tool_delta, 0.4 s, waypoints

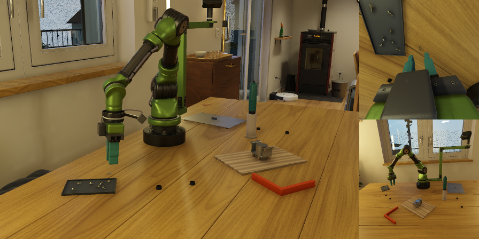R -209 430 1138, -6 100 -2, -34 0 94, 28. Camera 1244, 0 26 97, 100 -1 0

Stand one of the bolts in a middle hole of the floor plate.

R501499507500500498500
